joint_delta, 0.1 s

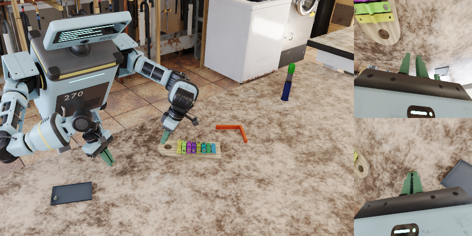R joints 95 34 -58 108 -114 87 47, 548 -101 89, 27 32 -91, 31 -92 -23, 4. L joints 110 22 -61 68 90 -106 78, 591 128 124, -22 -26 -94, 55 -83 10, 16. Torso joints 323. Base. Camera 1482 -535 915, -66 54 -53, 62 78 3

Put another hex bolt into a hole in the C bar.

R506475489506475466447496 L519488481480547513480500 B500500500
